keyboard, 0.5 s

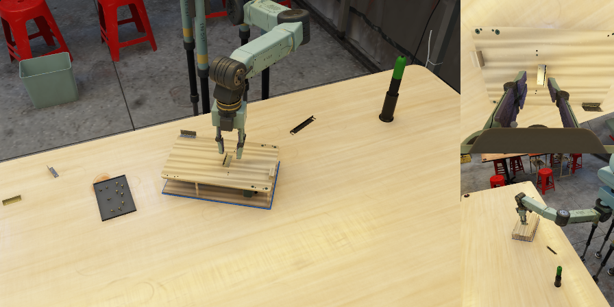R -22 834 916, 0 100 0, -98 0 18, 40. Base. Camera 1713, -2 68 73, 100 3 0

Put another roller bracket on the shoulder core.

> d8 f13 s4 e3
